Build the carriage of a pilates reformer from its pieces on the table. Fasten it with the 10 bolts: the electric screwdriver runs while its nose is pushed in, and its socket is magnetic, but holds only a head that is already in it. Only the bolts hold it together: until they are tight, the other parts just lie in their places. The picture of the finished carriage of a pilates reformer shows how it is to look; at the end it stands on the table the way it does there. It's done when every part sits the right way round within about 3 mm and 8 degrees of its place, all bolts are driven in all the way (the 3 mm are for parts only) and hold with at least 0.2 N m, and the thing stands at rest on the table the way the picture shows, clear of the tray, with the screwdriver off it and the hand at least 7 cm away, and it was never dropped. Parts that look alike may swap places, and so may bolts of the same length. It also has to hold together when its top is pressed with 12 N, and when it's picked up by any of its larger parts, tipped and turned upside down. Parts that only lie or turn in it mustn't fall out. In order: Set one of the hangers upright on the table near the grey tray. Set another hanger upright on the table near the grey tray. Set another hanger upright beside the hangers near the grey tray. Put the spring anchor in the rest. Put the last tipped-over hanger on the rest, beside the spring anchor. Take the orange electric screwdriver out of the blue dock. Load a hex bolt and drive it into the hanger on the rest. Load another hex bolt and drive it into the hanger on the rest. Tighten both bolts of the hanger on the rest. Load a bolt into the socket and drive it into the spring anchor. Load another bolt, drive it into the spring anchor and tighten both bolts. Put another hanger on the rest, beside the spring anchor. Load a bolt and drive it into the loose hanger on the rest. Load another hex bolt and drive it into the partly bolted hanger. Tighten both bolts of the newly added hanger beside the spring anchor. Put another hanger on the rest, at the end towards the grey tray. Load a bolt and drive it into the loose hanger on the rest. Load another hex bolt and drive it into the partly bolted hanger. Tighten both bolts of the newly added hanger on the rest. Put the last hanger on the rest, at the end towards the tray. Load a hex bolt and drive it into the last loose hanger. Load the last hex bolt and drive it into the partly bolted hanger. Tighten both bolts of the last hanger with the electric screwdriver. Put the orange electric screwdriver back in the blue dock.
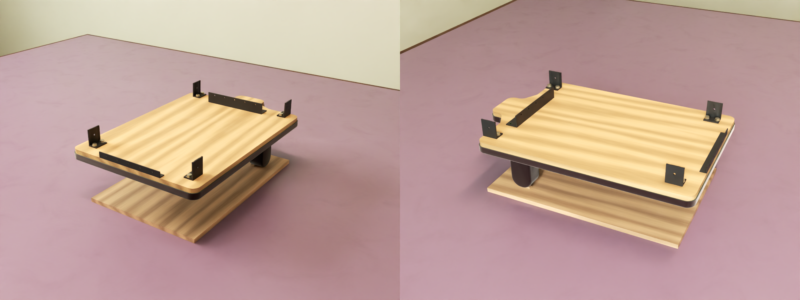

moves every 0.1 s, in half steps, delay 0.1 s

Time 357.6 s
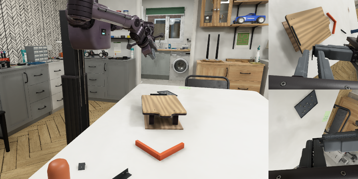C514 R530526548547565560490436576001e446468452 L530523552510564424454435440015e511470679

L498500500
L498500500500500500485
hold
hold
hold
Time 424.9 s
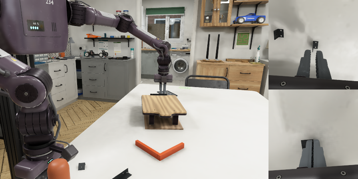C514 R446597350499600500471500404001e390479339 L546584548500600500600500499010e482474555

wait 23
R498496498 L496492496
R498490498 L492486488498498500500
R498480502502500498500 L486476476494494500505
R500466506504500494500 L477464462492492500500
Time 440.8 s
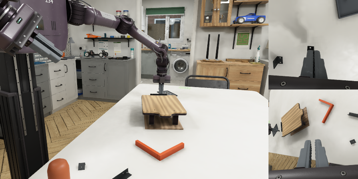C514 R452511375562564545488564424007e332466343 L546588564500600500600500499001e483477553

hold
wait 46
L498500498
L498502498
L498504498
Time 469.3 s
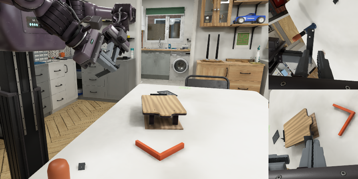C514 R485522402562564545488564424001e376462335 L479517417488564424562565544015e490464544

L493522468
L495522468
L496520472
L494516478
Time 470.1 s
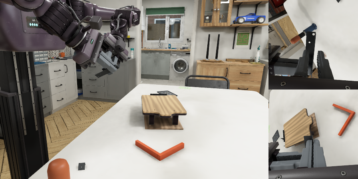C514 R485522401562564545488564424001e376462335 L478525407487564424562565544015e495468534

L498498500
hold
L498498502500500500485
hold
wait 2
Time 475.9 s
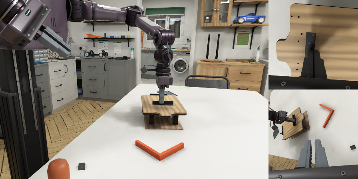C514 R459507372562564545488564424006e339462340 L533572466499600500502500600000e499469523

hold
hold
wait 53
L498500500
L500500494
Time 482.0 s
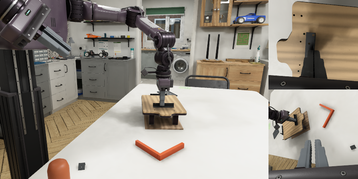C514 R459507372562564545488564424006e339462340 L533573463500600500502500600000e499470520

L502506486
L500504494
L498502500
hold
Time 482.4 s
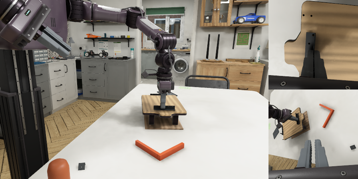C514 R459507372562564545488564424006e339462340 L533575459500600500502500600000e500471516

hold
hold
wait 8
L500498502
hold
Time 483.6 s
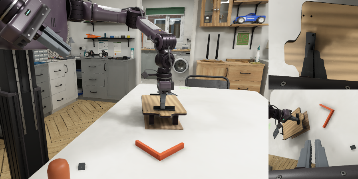C514 R459507372562564545488564424006e339462340 L533575459500600500502500600000e500471516

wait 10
L498500502
L498502502
hold
L498502502
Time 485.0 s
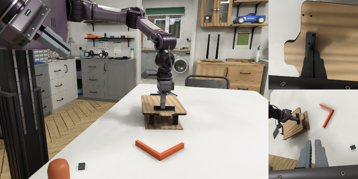C514 R459507372562564545488564424006e339462340 L533575459500600500502500600000e500471516

hold
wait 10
L498498502500500500514
L498498502500500500510
hold
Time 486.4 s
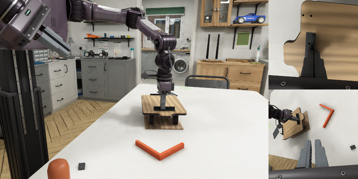C514 R459507372562564545488564424006e339462340 L533576460500600500502500600000e500471516

hold
hold
hold
L498496500
L500490502
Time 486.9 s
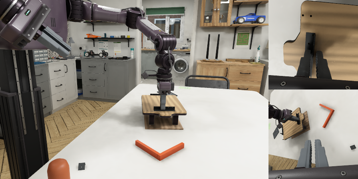C514 R459507372562564545488564424006e339462340 L533575460500600500502500600010e500471516

L500476502
L498458502
L496452502
L498458502
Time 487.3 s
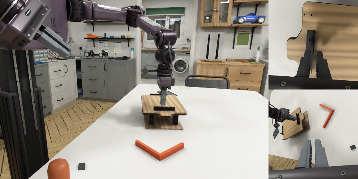C514 R459507372562564545488564424006e339462340 L533568460500600500502500600010e500468519

L500472502
L500486502
hold
hold
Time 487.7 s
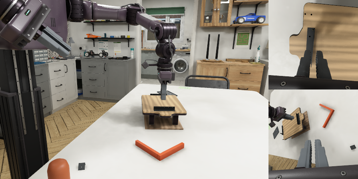C514 R459507372562564545488564424006e339462340 L533564460500600500502500600010e500467519

L498500502
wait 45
R498502502
R498510502500502504500
R498522502500506510540
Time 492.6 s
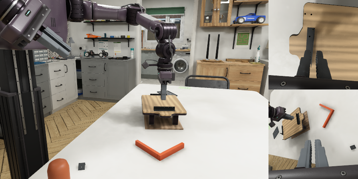C514 R459508372562565545488564424006e339462340 L533564460500600500502500600010e500467519

R498538504500510516540
R496552508500514522540
R496564512502518526539
R498566514502520528500
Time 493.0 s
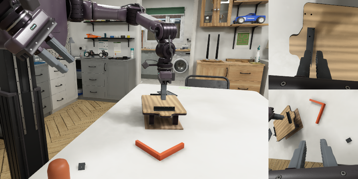C514 R459519373555574539469562428040e345462338 L533564460500600500502500600010e500467519

R498566518500522528500
R500564520498522528500
R500566522498522528500
R500564524498524528500e574500491
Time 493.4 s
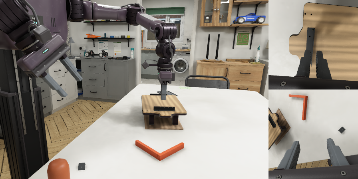C514 R459532377545583532448554434050e354463335 L533564460500600500502500600010e500467519

R500564524496524526500
R500562524494524524500
R500564524494524524500
R502564520494526524500
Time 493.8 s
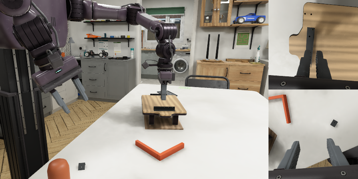C514 R460549382531593521425538446050e374465335 L533564460500600500502500600010e500466519

R500564516494526524500e582514513
R498564514494526524500 Le502498492
R498564512492526522500e574524523
R494564510490526520500
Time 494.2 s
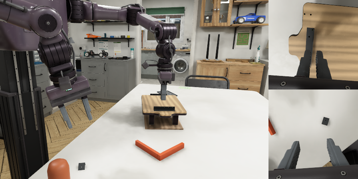C514 R460563385517598512410521461050e391468338 L534564460500600500502500600010e500466519

R490568506488528520500
R492562504488526518500
R494554504490522516500
R496542500492518512500
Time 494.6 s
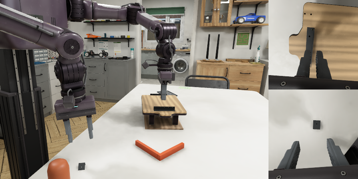C514 R459577386504600502402505479050e403476345 L534564460500600500502500600010e500466519

R496528498494512508500
R494516500498506504500
hold
R496500498500500500500
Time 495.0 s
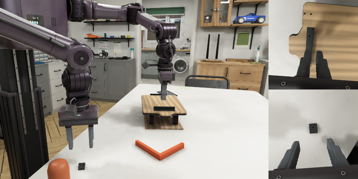C514 R459582386500600500401500484050e406479347 L534564460500600500502500600010e500466519

hold
R498498500
hold
hold
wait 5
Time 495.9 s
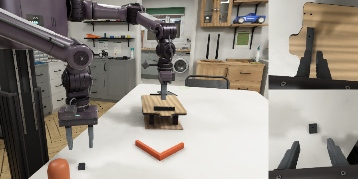C514 R459582386500600500401500484050e406479347 L534564460500600500502500600010e500466519

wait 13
R498504500500500500483
R498514500
R498528500
R498542500
R498544500e512520512
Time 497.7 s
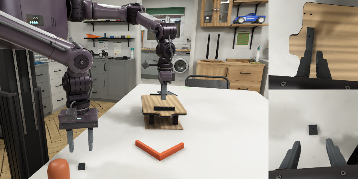C514 R459585386500600500401500484039e406480348 L534564460500600500502500600010e500466519

R498540500
R500530500
R496524500
R496518498
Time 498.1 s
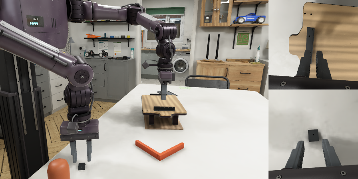C514 R459595386500600500401500484033e408485350 L534564460500600500502500600010e500466519

R496514500
R498508500
hold
R498500500
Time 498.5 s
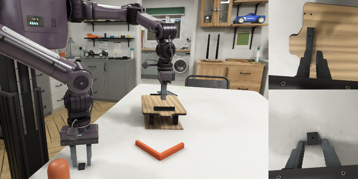C514 R459598386500600500401500484033e408486351 L534564460500600500502500600010e500466519

R498500500500500500467
hold
hold
hold
hold
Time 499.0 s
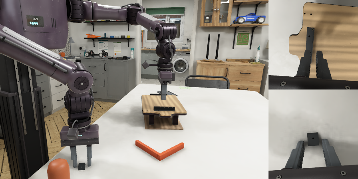C514 R459598386500600500401500484031e408487351 L534564460500600500502500600010e500466519

hold
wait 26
R498496500 L496496500500502500500
R498492500 L496494498498506500500
R498484500500498498500 L494492496496512500505
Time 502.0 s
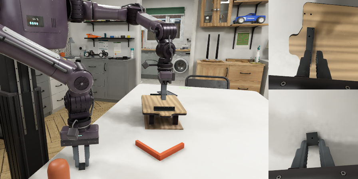C514 R459598386500600500401500484019e408486351 L533564460500600500503500600010e500466520

R498478500502494496500 L490486496494518500500
R498472500504486496500 L488482494492526500500
R498468504506478494500 L488480492492532500500
R500466502506472490500 L486480494492534500500
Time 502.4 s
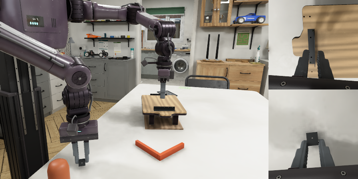C514 R459593386502600501402502479019e406484349 L532562459499600496516504599015e499465522

R502468504508468488500 L486478492490534500500e498486508
R502470504508468488500 L486478490490534500500
R504470504506468488500 L484480490490536500500
R502472506506466488500 L482482492490536500500
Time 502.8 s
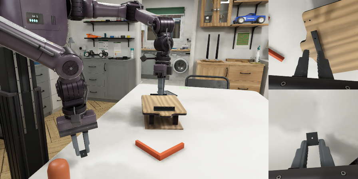C514 R460586387510599508412512455019e401477344 L529557457497599488544512589015e498462527

R506468506506466486500 L484478490488534498500
R504468506506468486500 L484480490488534496500
R504468508506468484500 L482480490488534496500
R506468508504466484500 L480482488490534496500
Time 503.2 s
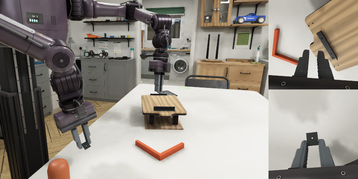C514 R461579388517597516428523435019e395473341 L526553455494598481566518573015e497461531

R506468508502468484500 L482482488490534494500
R508468508502468482500 L484480488488534494500
R506472508502468482500 L482480488488534494500
R504472508502468482500 L482482490488532494500
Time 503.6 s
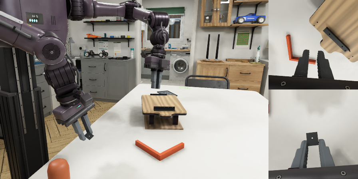C514 R463572390524594522450532419019e391469338 L523549452492596474584520551015e495460534

R506468508502468482500 L482482488488532494500e496490508
R506468508500470480500e482488492 L482480488488534492500
R506468510500470480500 L482480488488534492500
R508466510500470480500 L482482488486532492500
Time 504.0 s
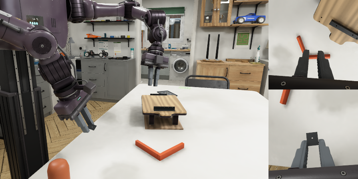C514 R465566392532590529476538411019e386467337 L519545449490594468595519526015e494458537

R506470510500470480500 L482484490486532490500
R508468510498470478500 L480482490486532490500
R508468510498472478500 L480482488486532490500
R508468508498472478500 L482482486486532488500
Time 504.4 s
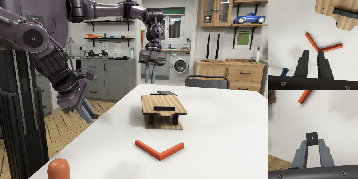C514 R467559394538585536503538408019e382465336 L515542447488591461599513500015e492458540

R508468510496472476500 L484482488488532488500
R508470510496474476500 L482482488486530488500
R508470510496474476500 L482482488486530486500
R508468512496472474500 L480484490486530486500
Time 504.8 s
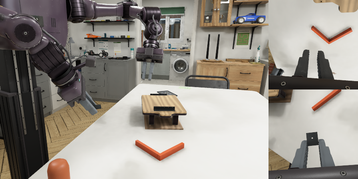C514 R469552396544579542529532410019e378464335 L512538444486588454597503475015e491458543

R510468514494474474500 L480482488486530486500
R510468512494476474500e496490500 L480484488486530486500
R510468510494476474500 L482482488486530484500
R508470510494476474500 L480484490484528484500
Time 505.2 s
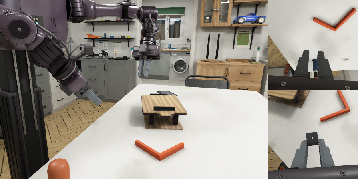C514 R472546398549573547549522416019e376462335 L509535442484585449589490456015e490458545

R508470512492476472500 L480484488484528484500
R510468512492478472500 L482484488484528484500
R510468510492478472500 L482482488484528484500
R510470510492478472500 L482484488486528482500
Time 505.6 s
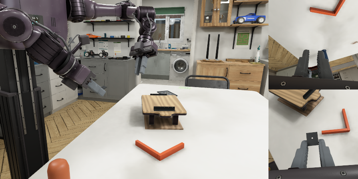C514 R474540401554566552566505425019e374462335 L505531439482580443576474440015e488459547

R510470512492480472500 L480482488486528480500
R510470510489480470500 L480482488484526480500
R510468510489480470500 L480482488484526482500
R510468510491482470500 L480484488484526482500
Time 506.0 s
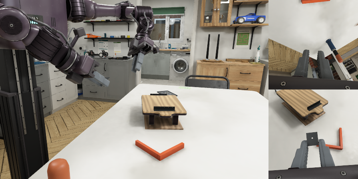C514 R477533403559557557576484437019e372462334 L501528436481576438557457430015e487459549

R510470510492484472500 L480484486484526480500
R508476510492486476500 L480484486484526480500e498496502
R504480508494490482500e508494500 L480484488482524478500
R502486506496494488500 L482484488482524478500e498500504
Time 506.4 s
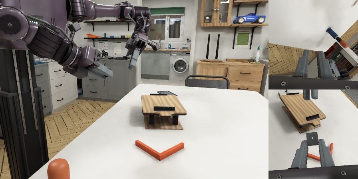C514 R480527405562549561578464449019e372462334 L497525433479571433535441427015e486459550

L482486488484524478500
R498502502498498498500 L482490488484522478500
L482484484482522478500
L480486486482522478500
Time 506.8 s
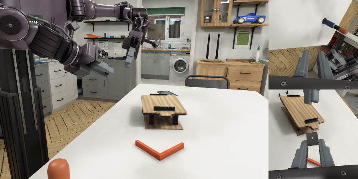C514 R480526406563547562578458453019e372461334 L494522430478565428511428432015e485459552

L480486486482522476500
L480486486482520476500
L480486486482520476500
L482488484484520474500
